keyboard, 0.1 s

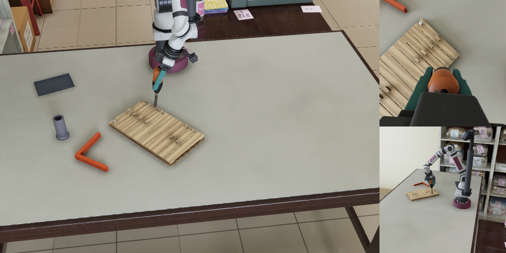R -127 983 1312, -41 91 4, 5 -2 100, 37. Camera 1130, 0 67 74, 100 1 0

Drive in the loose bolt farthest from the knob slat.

> a5 f1 w2 l2 x10
